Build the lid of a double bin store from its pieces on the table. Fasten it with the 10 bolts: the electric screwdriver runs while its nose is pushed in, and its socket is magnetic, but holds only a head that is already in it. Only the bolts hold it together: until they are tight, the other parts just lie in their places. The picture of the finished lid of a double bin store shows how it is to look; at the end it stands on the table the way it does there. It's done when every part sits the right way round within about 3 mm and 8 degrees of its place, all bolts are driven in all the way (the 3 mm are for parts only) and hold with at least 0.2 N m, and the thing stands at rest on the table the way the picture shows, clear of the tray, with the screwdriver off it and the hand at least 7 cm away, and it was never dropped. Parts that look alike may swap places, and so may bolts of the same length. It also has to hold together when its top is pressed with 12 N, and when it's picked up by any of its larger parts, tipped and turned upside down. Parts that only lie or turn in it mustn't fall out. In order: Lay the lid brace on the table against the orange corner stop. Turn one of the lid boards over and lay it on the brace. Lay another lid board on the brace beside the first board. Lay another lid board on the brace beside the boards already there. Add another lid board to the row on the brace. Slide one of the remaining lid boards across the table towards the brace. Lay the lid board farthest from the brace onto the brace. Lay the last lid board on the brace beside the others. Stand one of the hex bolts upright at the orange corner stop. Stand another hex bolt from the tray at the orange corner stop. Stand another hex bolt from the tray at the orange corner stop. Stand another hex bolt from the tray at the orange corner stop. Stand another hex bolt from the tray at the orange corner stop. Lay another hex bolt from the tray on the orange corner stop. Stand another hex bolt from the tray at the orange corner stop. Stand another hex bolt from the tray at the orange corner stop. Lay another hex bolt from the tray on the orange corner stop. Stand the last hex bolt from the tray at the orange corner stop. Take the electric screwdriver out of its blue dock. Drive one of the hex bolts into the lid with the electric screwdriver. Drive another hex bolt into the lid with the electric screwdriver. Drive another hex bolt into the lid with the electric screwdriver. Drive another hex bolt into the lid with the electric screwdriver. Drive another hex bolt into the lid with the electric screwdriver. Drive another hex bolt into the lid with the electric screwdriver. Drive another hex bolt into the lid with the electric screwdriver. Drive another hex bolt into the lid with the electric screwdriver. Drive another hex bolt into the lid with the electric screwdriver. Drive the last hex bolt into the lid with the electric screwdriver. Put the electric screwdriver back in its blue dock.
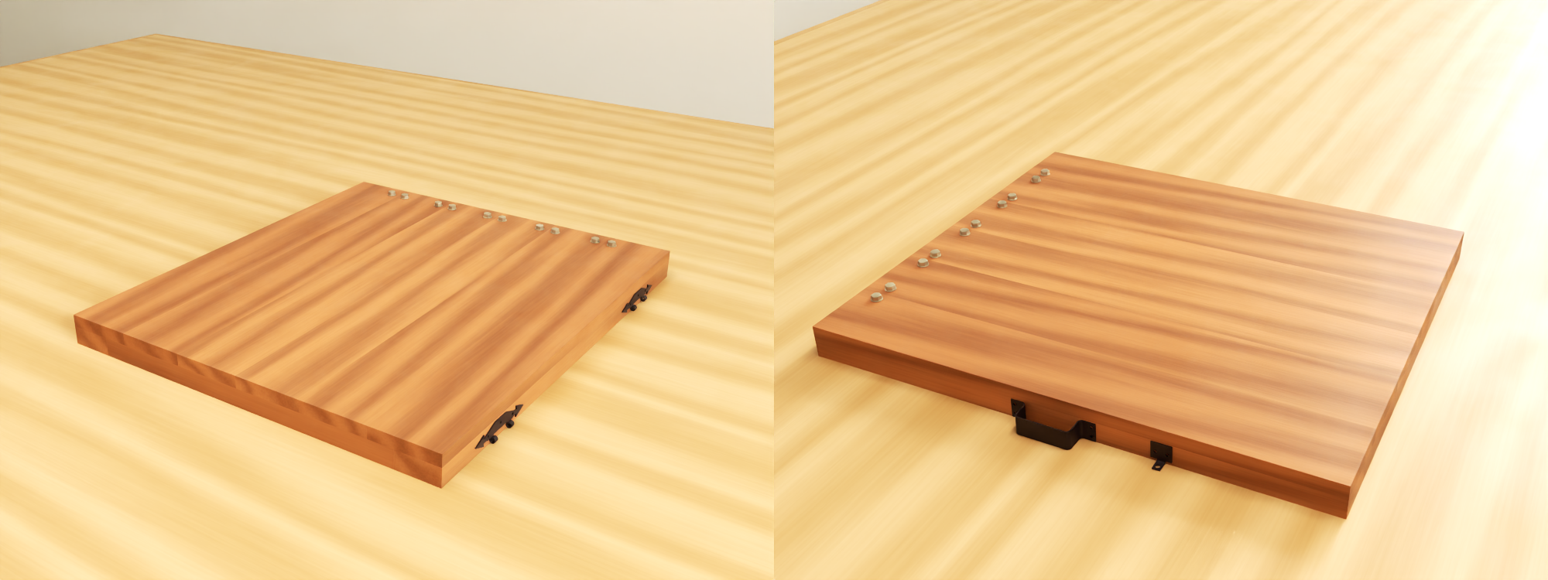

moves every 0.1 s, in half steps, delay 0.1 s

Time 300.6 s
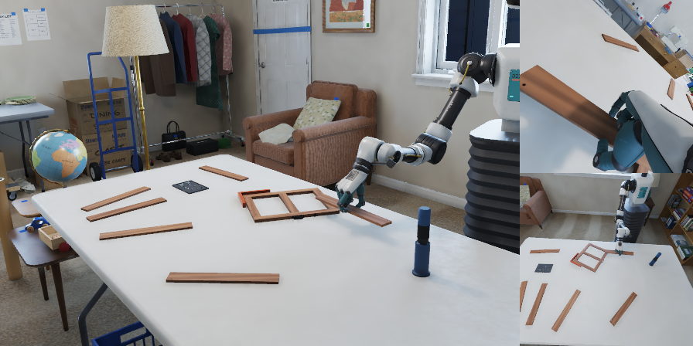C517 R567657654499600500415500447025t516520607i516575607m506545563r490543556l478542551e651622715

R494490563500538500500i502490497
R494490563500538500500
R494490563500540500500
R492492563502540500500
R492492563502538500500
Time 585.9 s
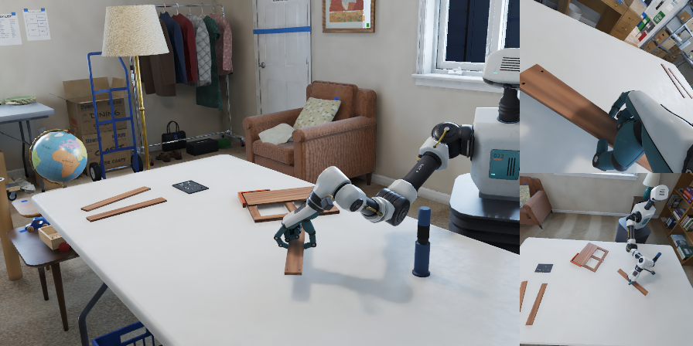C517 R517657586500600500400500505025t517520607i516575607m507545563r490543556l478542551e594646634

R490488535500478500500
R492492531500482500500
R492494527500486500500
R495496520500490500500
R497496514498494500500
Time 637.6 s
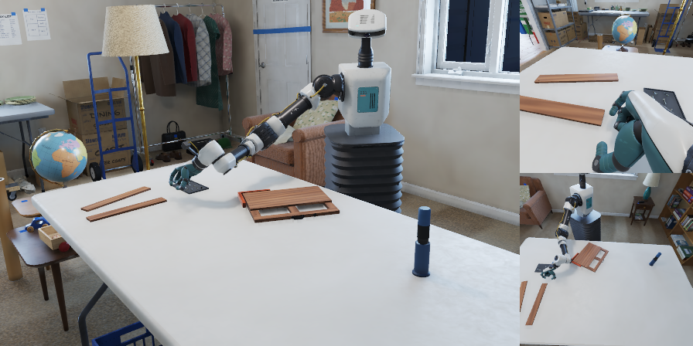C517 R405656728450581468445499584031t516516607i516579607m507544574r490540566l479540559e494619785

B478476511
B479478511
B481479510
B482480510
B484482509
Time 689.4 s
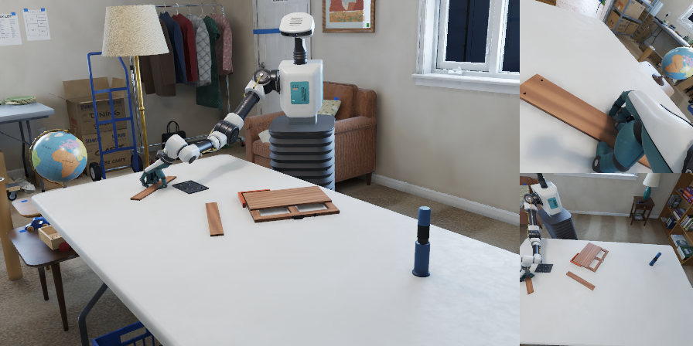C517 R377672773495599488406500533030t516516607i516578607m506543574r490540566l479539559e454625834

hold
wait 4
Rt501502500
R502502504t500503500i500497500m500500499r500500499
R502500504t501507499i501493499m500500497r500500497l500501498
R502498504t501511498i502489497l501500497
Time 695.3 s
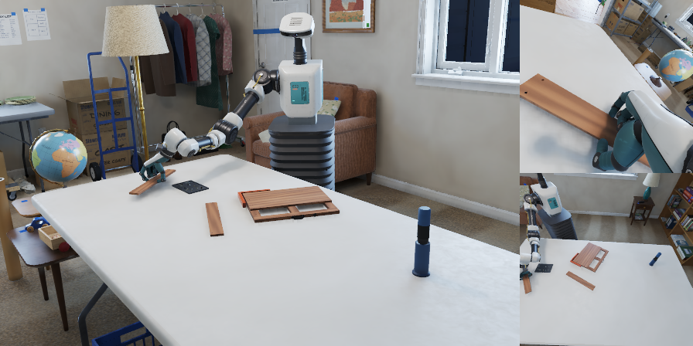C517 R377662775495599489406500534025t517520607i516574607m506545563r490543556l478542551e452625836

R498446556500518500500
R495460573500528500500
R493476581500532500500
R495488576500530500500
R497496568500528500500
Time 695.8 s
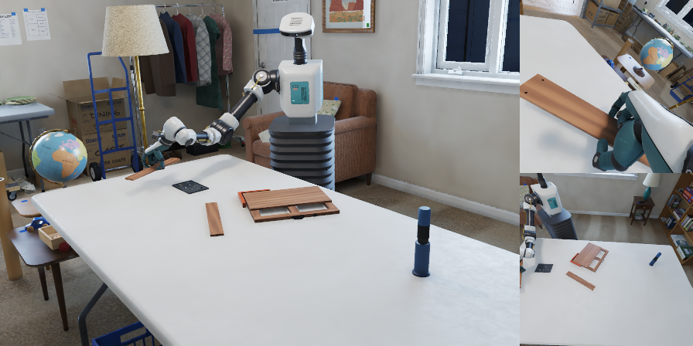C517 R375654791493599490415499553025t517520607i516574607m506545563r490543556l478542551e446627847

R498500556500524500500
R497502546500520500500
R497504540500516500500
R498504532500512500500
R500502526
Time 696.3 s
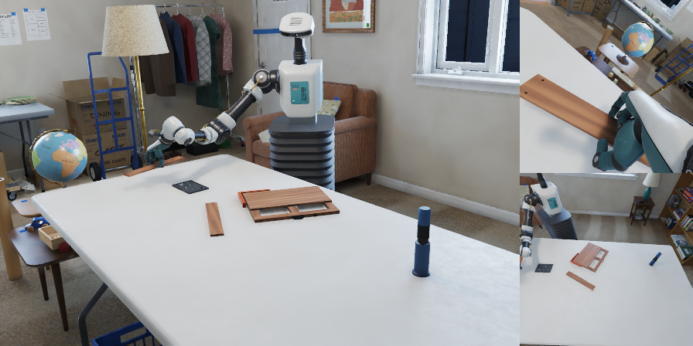C517 R374656803491599491425499567025t517520607i516574607m506545563r490543556l478542551e442628855

R501498516500504500500
hold
hold
hold
hold
R502496502
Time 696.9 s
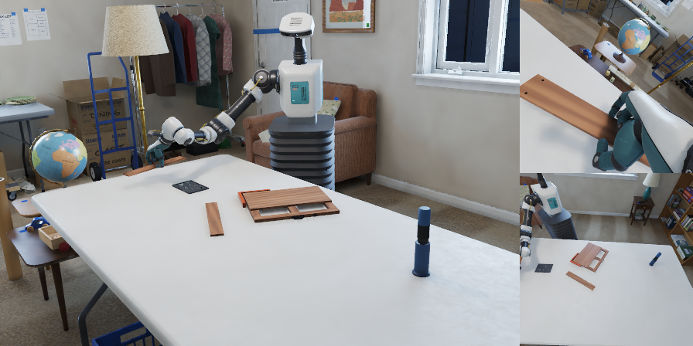C517 R373656804491599491427499568025t517520607i516574607m506545563r490543556l478542551e441628857

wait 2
B501502499
Rt500511497 B505506498
B509513496
B514520494
R506494498 B519526491
B523531489
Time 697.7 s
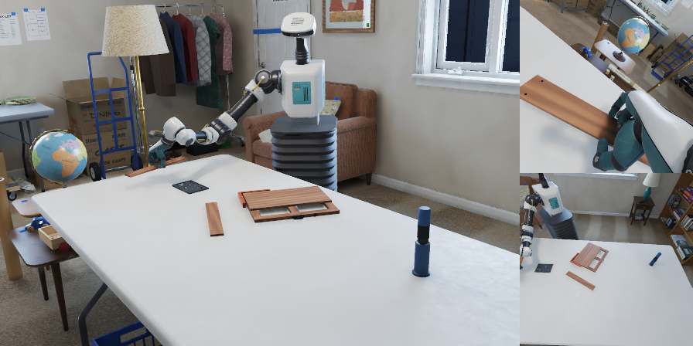C517 R378656802491599491428500569025t516520607i516574607m506545563r490543556l478542551e448628852

B527537488
B531542486
B534546484
B537551483
B539553482
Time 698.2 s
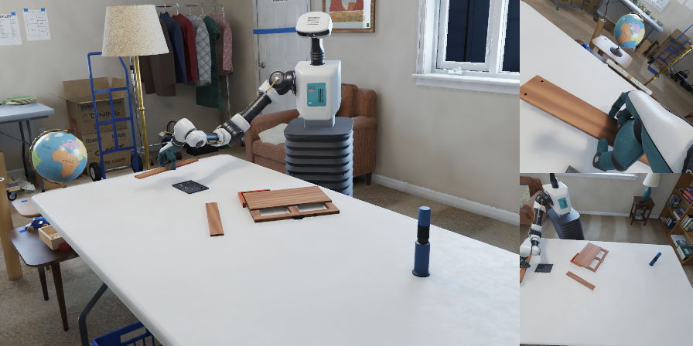C517 R392656791490599491431500573025t516520607i516574607m506545563r490543556l478542551e466628837

B542556481
B543557481
Rt501511497 B543558480
B544559480
B543558481
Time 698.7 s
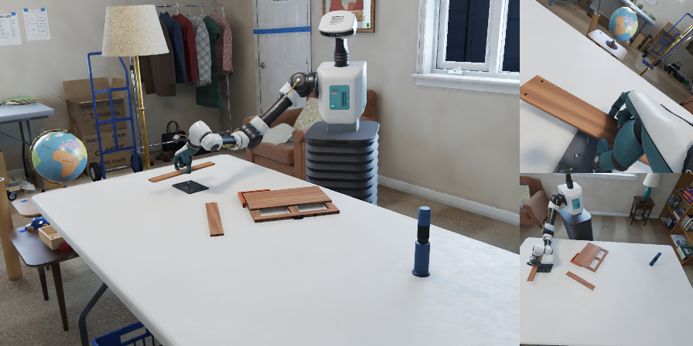C517 R412657775490599492437499577025t516520607i516574607m506545563r490543556l478542551e489628815

B542557481
B540554482
B539552482
B536548483
B533544485
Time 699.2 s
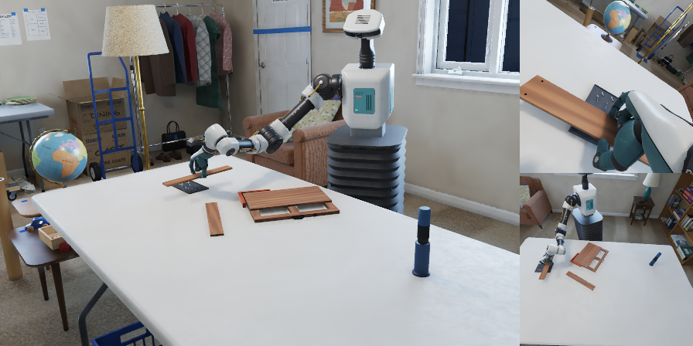C517 R430656758489599493442499582025t516520607i516574607m506545563r490543556l478542551e508628794

B529540487
B526536488
B521529490
B517523492
B512517494
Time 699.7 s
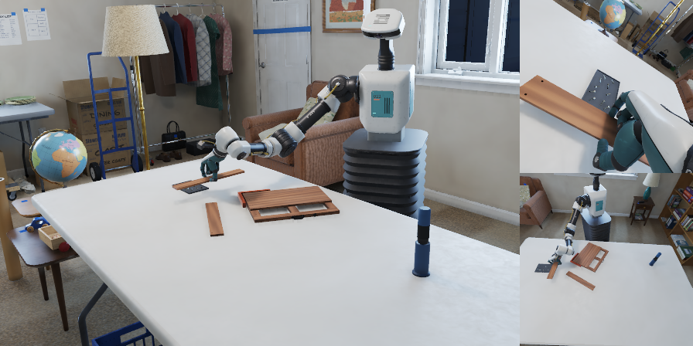C517 R441656746489599494446499584025t516520607i516574607m506545563r490543556l478542551e520628780

B508511496
hold
B502505499
B503510497
B507518494
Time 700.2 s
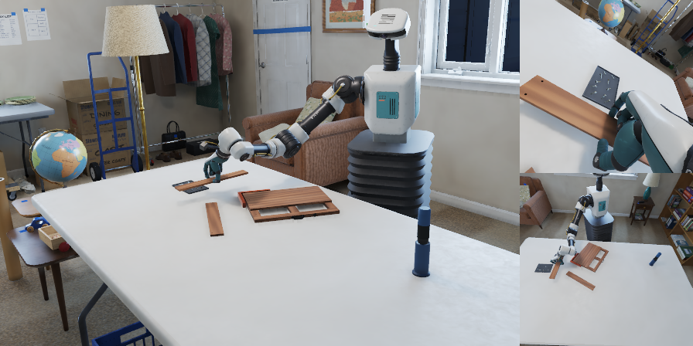C517 R443657744489599493447500585025t516520607i516574607m506545563r490543556l478542551e523628777

B510525492
B514533490
B516539487
B519545485
B521551484
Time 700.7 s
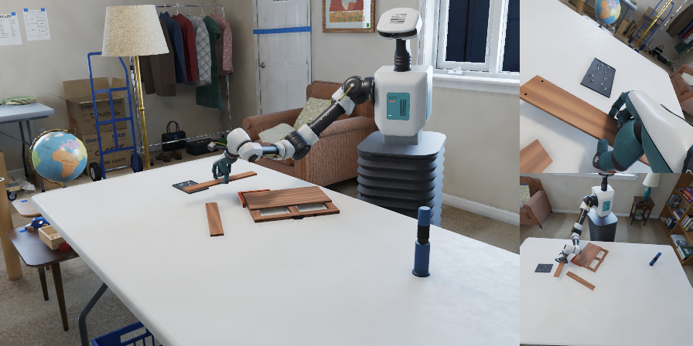C517 R455657737489599494450499587025t516520607i516574607m506545563r490543556l478542551e537628766

B523555483
B525560481
B526562479
B527564479
B528567479
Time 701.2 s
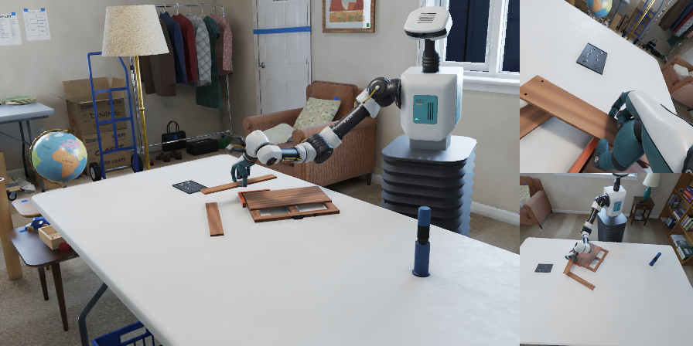C517 R475656725488599495456499590025t516520607i516574607m506545563r490543556l478542551e560628748

Ri502489496 B528567478
B528566478
B528566479
B526563480
B525560481
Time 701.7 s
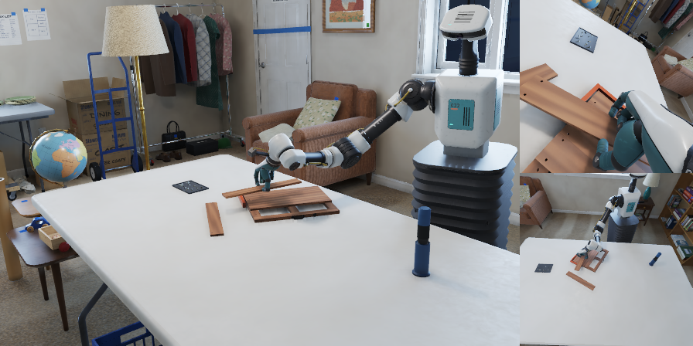C517 R497657709488599496463499593025t516520607i517574607m506545563r490543556l478542551e583628725

B524557482
B522553482
B519547484
B517542487
B515536489
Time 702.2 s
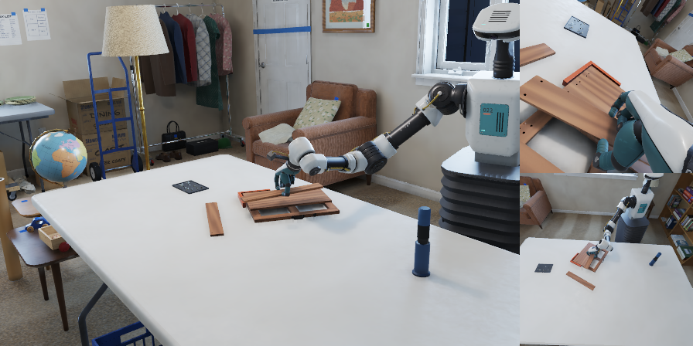C517 R515656694487599497470499595025t516520607i517574607m506545563r490543556l478542551e600628707

B512529491
B509522493
B506514495
B502506498
hold
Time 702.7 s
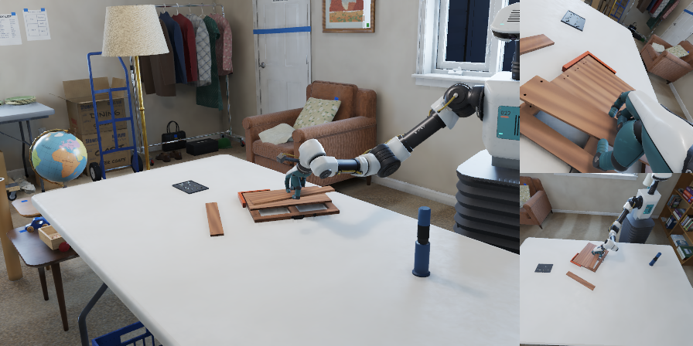C517 R521656689487599497472499596025t516520607i517574607m506545563r490543556l478542551e606628699

hold
hold
hold
hold
hold
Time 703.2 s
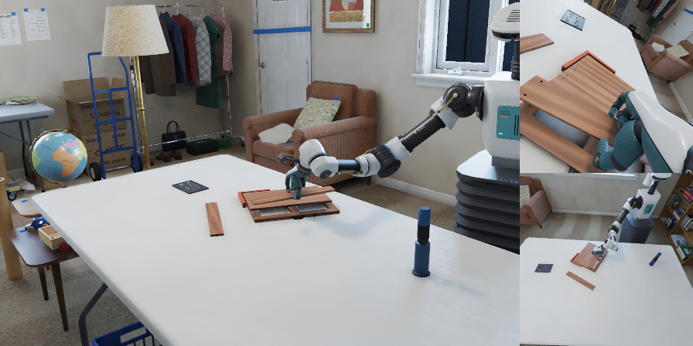C517 R521657689487599497472499596025t516520607i517574607m506545563r490543556l478542551e606628699

hold
hold
hold
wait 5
R498502498
R490512497500498500500t502511497
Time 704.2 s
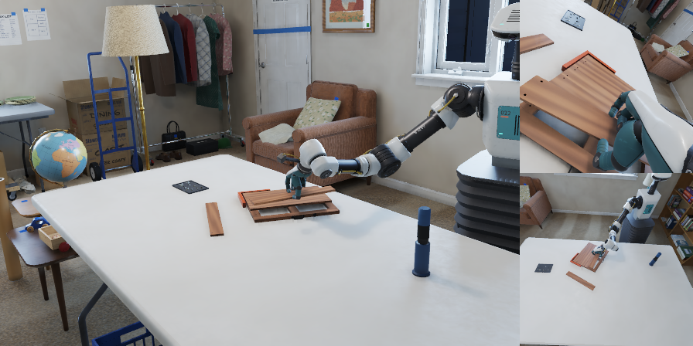C517 R521657689487599497472499596025t516520607i517574607m506545563r490543556l478542551e606628699

R488518495
R490520497500498500500
R496518496500498500500
R500514500
R502506500t500511497
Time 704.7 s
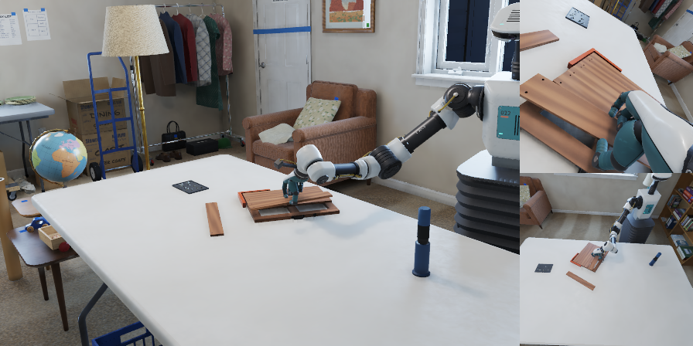C517 R518662688488599497470500596025t517520607i517574607m506545563r490543556l478542551e606628695

hold
hold
hold
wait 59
R504496500
R512500495498500502500
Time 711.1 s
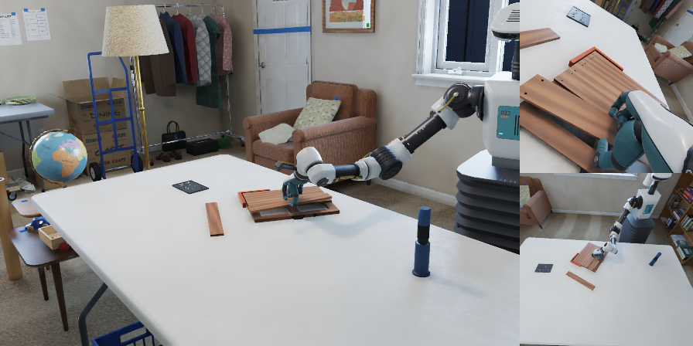C517 R518663688488599497470500596025t517520607i517574607m506545563r490543556l478542551e606628695

R521504491498500504500
R525510488498498506500
R521514491498498504500
R514514493
R508510497498500500500i501489497
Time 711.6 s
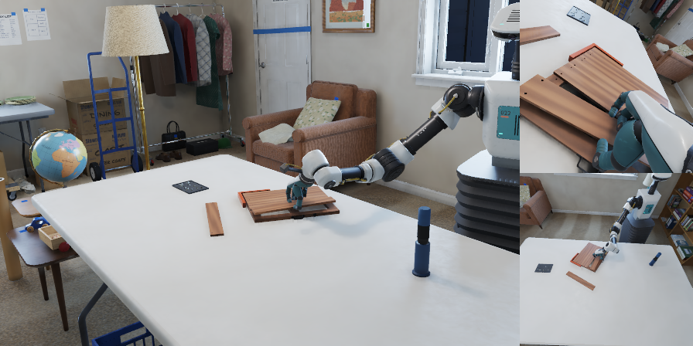C517 R522666686485599495470500595025t517520607i517574607m506545563r490543556l478542551e610632698

hold
R504500502
R502498502
R502500502
hold
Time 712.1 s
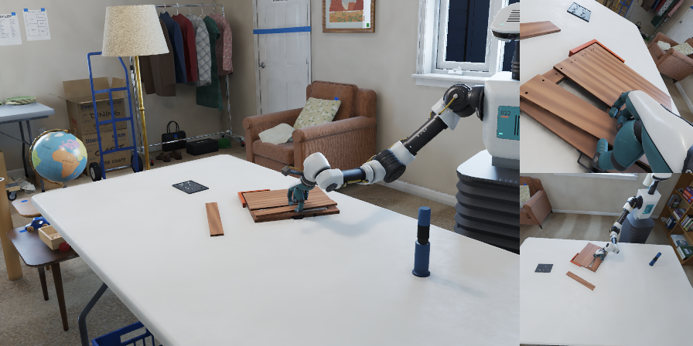C517 R522668686485599495470500595025t517520607i516574607m506545563r490543556l478542551e610632699

R502498500
hold
hold
Rt500511497
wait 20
Ri502489496
hold
hold
Rt500506498i501494498
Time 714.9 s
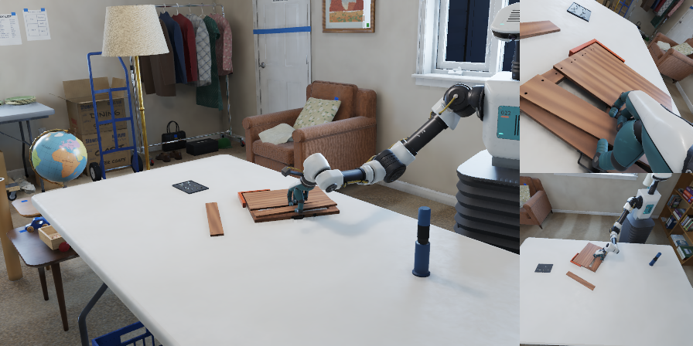C517 R522668686485599495470500595025t517520607i517574607m506545563r490543556l478542551e610632698

Rt500501500i500499500
Rt499498500i499502500
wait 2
Ri500501500
Rt501499500
hold
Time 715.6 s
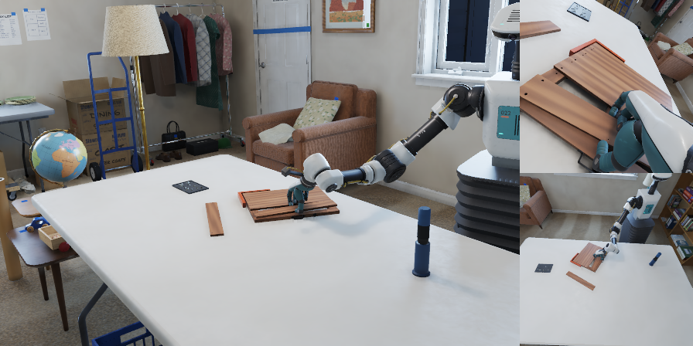C517 R522668686485599495470500595028t516517607i516576607m506545563r490543556l478542551e610632698

R502496502502500500500
R502494502510500495500
R502494500513502491500t500501500
R502492498517502491500m500500501
R502492498517500491500t499500500m500499505r500500503l500500503
R504492500517500491500m500498507r500499504l501498505
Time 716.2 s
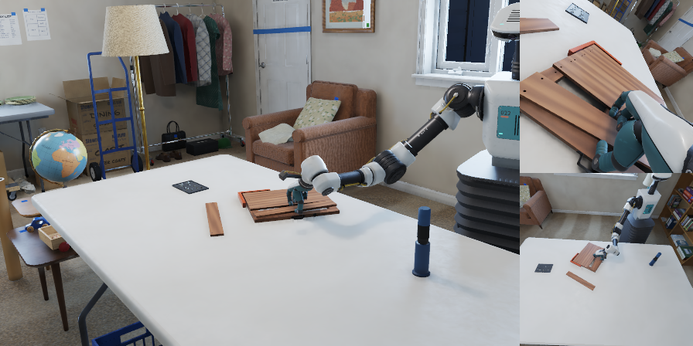C517 R522668686492599506470491595028t517517607i516577607m506544564r490543556l478542552e609631690

R504494502513502491500m500499507r500496505l500499503
R503496508508504495500m500500506r500498505l501497504
R501496512502506500500r500500504l500499504
R499496516500510500500m500500503r500501504l501498503
R499496516500510500500r500500502l500500502
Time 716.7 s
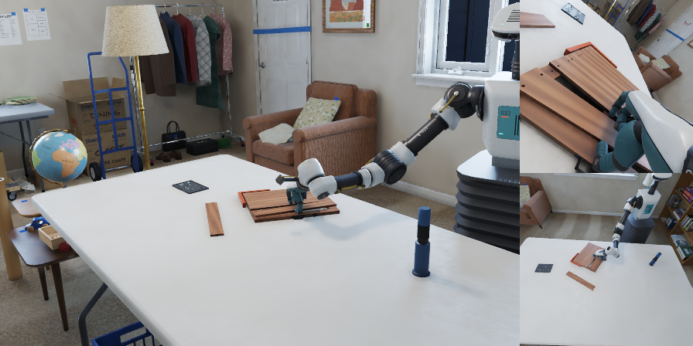C517 R522668688496599513474487596028t516517607i516577607m506543573r490541564l479539558e607629686

R501496514500510500500
R501496512500510502500r500499501
R501494512500508502500
R503494512500506500500
hold
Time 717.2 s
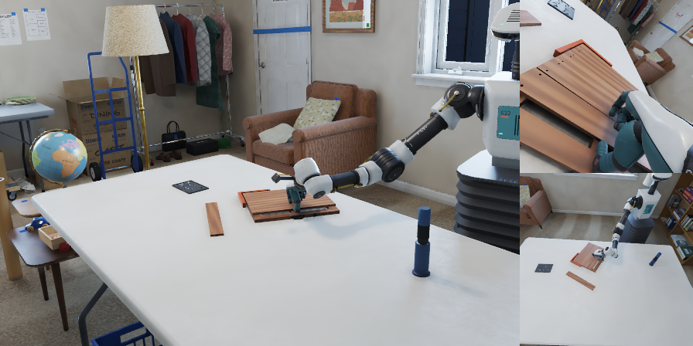C517 R522667691497599513481487597028t516517607i516577607m506543574r490540566l479539559e605628686

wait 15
R502496500
R502496498
R504492494
R505486490
R505478488
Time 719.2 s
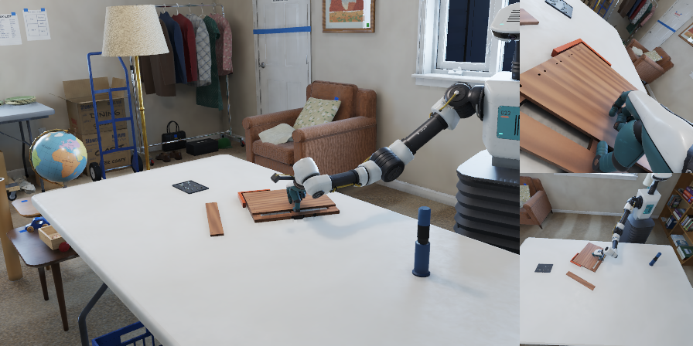C517 R522667691497599513481487597028t516517607i516577607m506543574r490540566l479539559e605627685

R505472486
R505466486
R505464486
R505466490
R506472494
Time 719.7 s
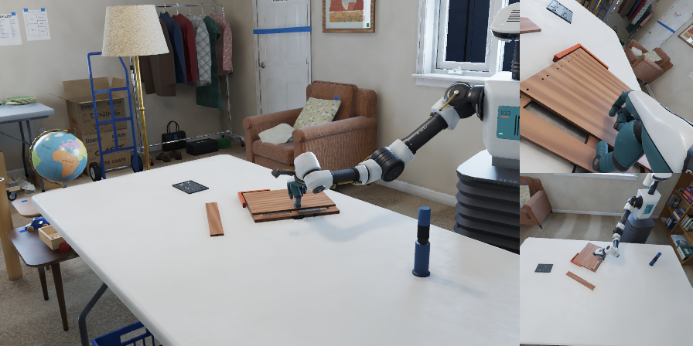C517 R522660687497599513481487597028t516517607i516577607m506543574r490540566l479539559e604626684

R506478496
hold
hold
hold
hold
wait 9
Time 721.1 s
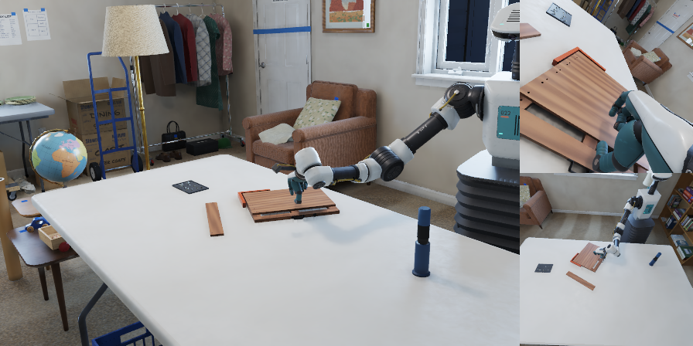C517 R523658686497599513481487597028t516517607i516577607m506543574r490540566l479539559e604626684

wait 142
B499498502
B497494505
B494490508
B492486511
B490482515
B488478518
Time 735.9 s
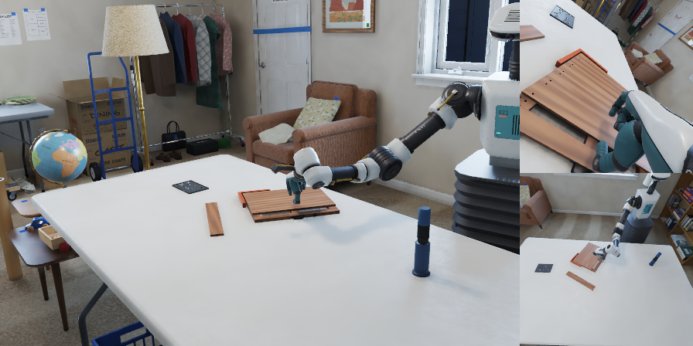C517 R520658687497599513479487597028t516517607i516577607m506543574r490540566l479539559e601626687

B486475520
B484472523
B482468526
B481466528
B480463530
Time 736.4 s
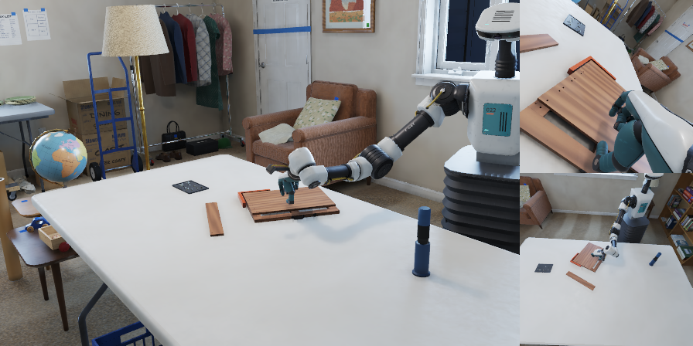C517 R513658686496599512470487595028t516517607i516577607m506543574r490540566l479539559e593626693

B479461531
B478459533
B478458534
B477457535
B477457535
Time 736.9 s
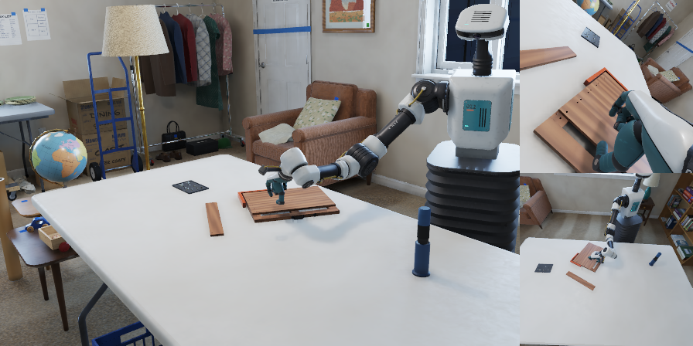C517 R503658685494599512459487590028t516517607i516577607m506543574r490540566l479539559e581626701

B476456536
B477456535
B477457535
B477458534
B478459533
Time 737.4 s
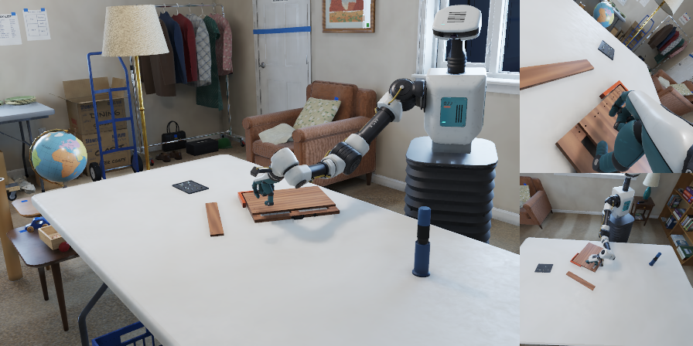C517 R492658681493599511448487584028t516517607i516577607m506543574r490540566l479539559e568626708

B479460532
B480463531
B481465528
B482468526
B484471524
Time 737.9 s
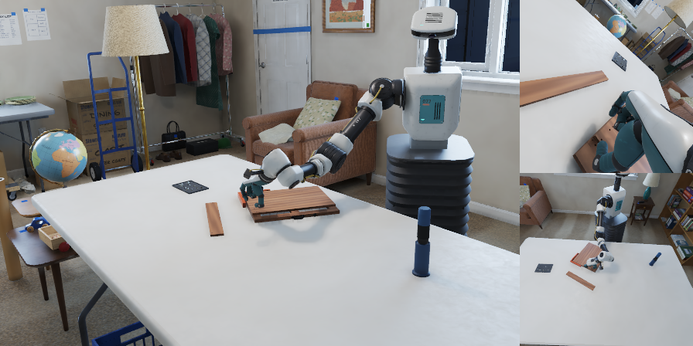C517 R483658677491599510439487578028t516517607i516577607m506543574r490540566l479539559e556626712

B486474521
B488478518
B490482515
B491485512
B493489509
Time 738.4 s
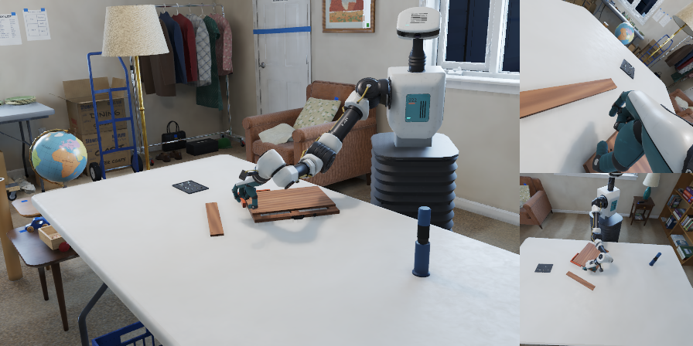C517 R478658674491599509433487573028t516517607i516577607m506543574r490540566l479539559e548626714

B496494505
hold
hold
hold
hold
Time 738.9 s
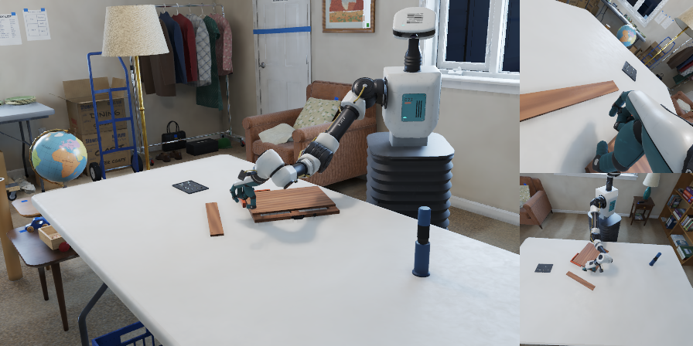C517 R477658674491599509432487572028t516517607i516577607m506543574r490540566l479539559e547626715

hold
hold
hold
hold
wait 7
R494494504500494500500
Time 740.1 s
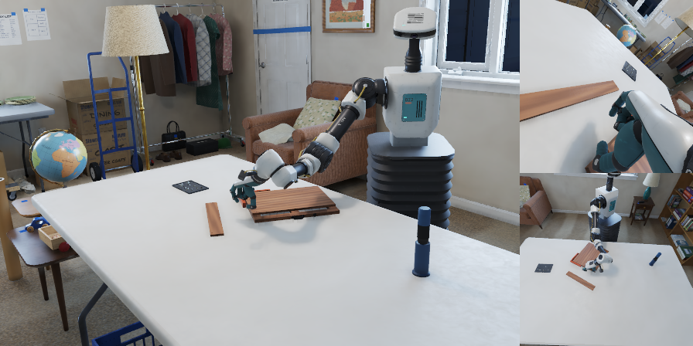C517 R477658674491599509432487573028t516517607i516577607m506543574r490540566l479539559e547626715

R482492505498486498500
R468490508498474498500
R464490508498464496500t500499500i500502500
R459492511496454496500
R455492511496446494500
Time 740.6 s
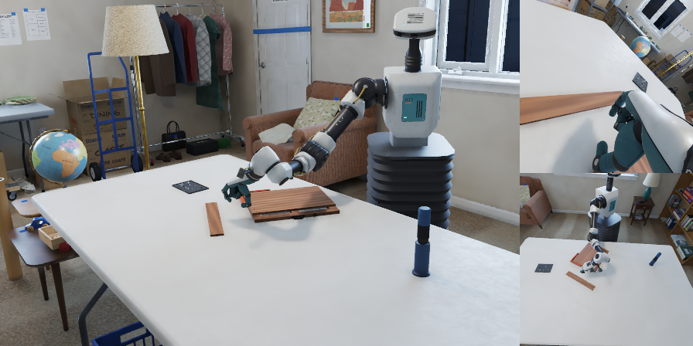C517 R469657675492599505417490554029t516516607i516578607m506543574r490540566l479539559e542626723

R455492511496442494500
R459492511495444492500
R464492508498448494500
R468492508498454494500
R470494508498460496500
